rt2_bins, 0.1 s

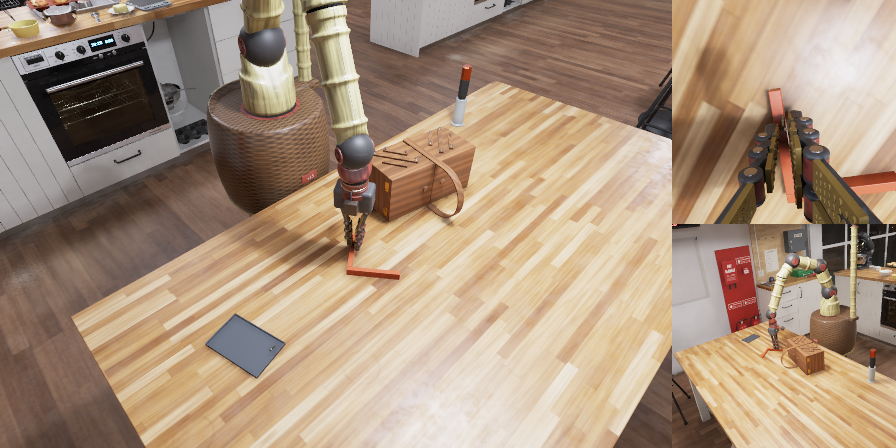R 516 -112 801, -3 3 -100, 84 54 -1, 10. Base. Camera 1090 -684 1587, -55 49 -67, 68 73 -2

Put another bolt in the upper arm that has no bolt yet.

0 127 128 128 138 136 133 236 128 128 128
